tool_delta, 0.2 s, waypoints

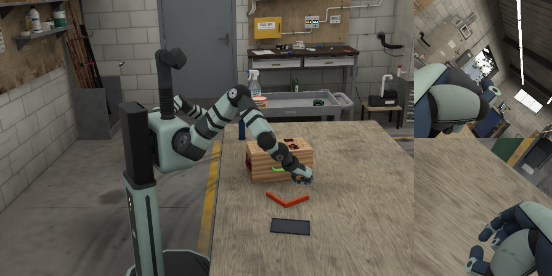R 338 750 1469, 2 96 29, 100 0 -7, 2, tips 15 29 90, 15 51 92, 5 37 62, -8 34 56. L 218 639 2368, 86 -30 -42, -37 22 -90, 0, tips 33 -54 86, 17 -30 63, 4 -28 60, -8 -27 55. Base. Camera 892, -2 34 94, 100 5 0

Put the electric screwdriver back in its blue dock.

R500500500500500500499t500500500m500500500r500500500 L494501498500500500500t496490494i500493479m501490485r500490487 B500500500
